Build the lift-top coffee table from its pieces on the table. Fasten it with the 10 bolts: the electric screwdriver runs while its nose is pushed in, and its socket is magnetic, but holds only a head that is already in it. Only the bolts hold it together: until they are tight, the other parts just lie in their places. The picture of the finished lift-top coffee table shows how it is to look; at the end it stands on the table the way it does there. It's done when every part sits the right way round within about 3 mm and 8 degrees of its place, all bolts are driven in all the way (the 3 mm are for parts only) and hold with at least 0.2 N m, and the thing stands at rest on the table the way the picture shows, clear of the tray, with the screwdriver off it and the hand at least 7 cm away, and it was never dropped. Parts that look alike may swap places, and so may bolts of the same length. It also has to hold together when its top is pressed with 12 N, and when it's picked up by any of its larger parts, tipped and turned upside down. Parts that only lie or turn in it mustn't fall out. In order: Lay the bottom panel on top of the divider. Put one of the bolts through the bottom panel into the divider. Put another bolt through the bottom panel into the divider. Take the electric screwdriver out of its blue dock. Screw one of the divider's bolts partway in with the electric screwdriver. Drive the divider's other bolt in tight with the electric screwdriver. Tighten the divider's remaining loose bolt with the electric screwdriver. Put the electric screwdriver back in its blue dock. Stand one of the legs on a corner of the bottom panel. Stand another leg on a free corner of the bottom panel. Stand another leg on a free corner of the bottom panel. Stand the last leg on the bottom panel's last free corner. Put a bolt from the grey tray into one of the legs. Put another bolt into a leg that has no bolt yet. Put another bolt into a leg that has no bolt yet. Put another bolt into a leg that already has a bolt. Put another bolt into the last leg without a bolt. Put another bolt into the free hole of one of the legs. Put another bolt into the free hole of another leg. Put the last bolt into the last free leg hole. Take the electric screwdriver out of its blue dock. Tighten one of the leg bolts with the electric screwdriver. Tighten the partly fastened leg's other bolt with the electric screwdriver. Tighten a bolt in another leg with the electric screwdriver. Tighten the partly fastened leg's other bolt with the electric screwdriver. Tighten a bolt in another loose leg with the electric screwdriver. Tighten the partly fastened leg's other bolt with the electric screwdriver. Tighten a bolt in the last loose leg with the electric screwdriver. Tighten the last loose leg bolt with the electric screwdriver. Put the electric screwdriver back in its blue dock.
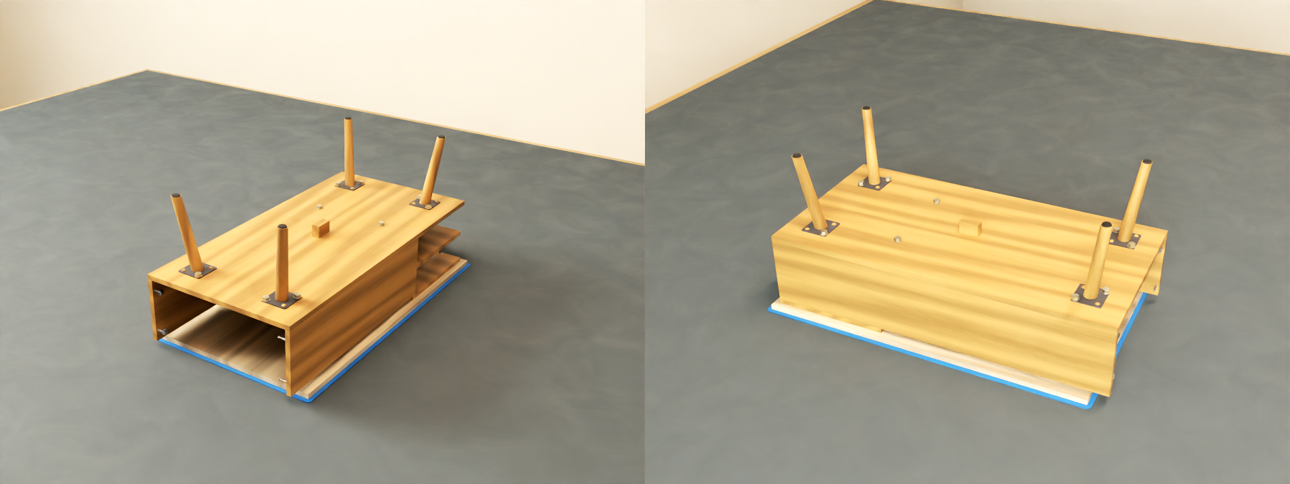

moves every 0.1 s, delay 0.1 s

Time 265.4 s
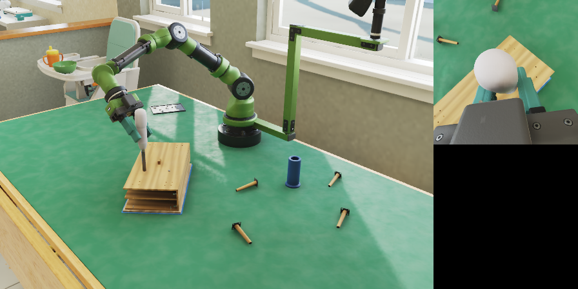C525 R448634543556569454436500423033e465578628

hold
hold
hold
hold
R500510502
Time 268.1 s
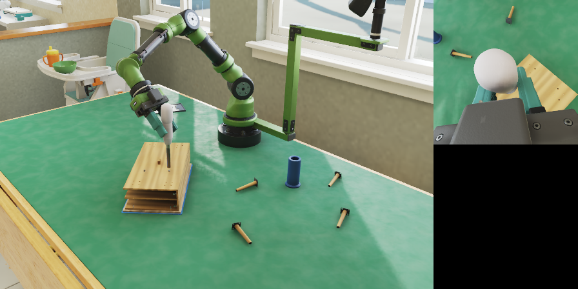C525 R467629541555570455437500423033e475567631

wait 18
R500502500
R500504500
R500505501
R500504501
R499503500
R499503500
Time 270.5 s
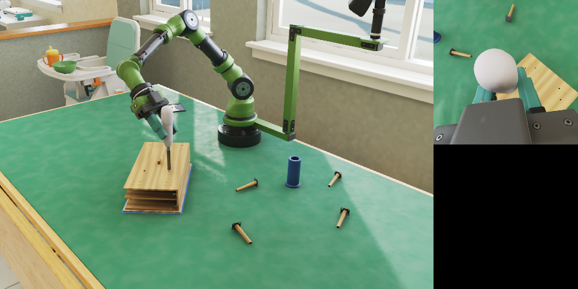C525 R467632542555570455437500423033e474568630

R500503500
R500504501
R500505501
R499506501
R499507501
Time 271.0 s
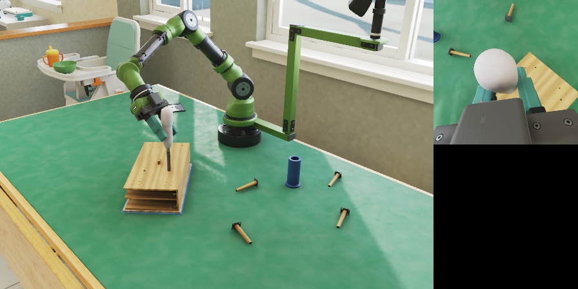C525 R467633542555570455436500423033e474568631

R500507502
R500507502
hold
hold
hold
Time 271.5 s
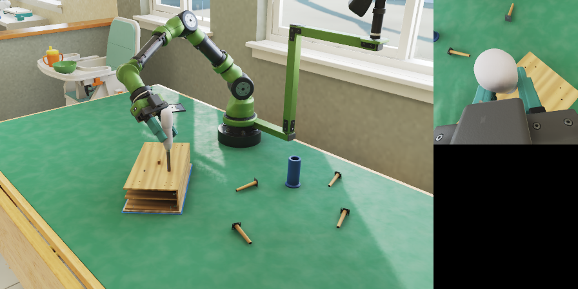C525 R467634542556569454437500423033e473568631

hold
hold
R500506501
R500507501
R499508501
